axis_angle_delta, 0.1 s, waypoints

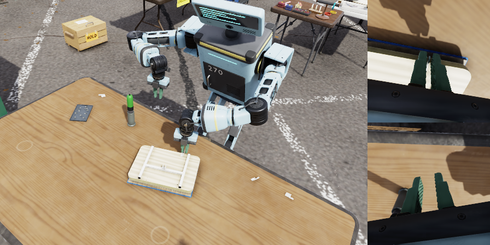R 368 -252 162, 0 0 -100, -26 97 0, 20. L 528 51 53, -1 1 -100, -37 93 1, 7. Base. Camera 1386 560 1094, -65 -40 -65, -57 82 7

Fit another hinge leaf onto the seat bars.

right position: 0.5 -1.5 -0.5
left position: -0.1 0.2 0.8; gripper: 0.9
base: 0.0 0.0 0.0
